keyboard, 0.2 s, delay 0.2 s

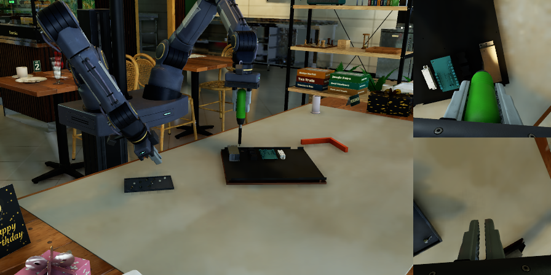R -158 499 1345, 38 79 49, -14 -47 87, 7. L 120 351 1449, -1 100 0, -95 -1 30, 31. Base. Camera 546, 0 30 95, 100 -1 0

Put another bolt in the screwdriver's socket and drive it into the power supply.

R> a11 r1 s27 k3 e11 j10 L> d42 f2 w15 e2 x31
